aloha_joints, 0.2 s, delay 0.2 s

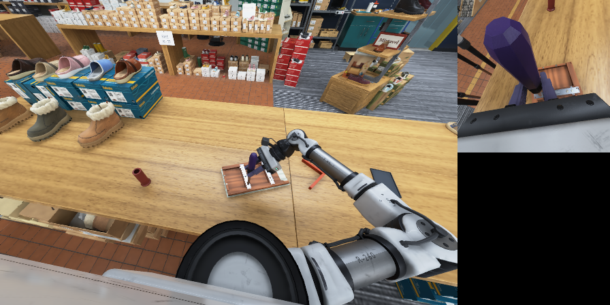R joints 76 85 -100 108 -46 77 89, 610 -18 154, -29 71 -64, 92 39 1, 27. Torso joints 668. Base. Head 9 50. Camera 246 12 695, 64 10 -77, 16 -99 0
[1.334, 1.488, -1.750, 1.887, -0.811, 1.341, 1.555, 0.25, 0.668, 0.000, 0.000, 0.000, 0.156, 0.871]

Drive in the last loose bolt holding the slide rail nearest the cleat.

[1.333, 1.497, -1.746, 1.890, -0.803, 1.347, 1.566, 0.00, 0.668, 0.000, 0.000, 0.000, 0.156, 0.871]
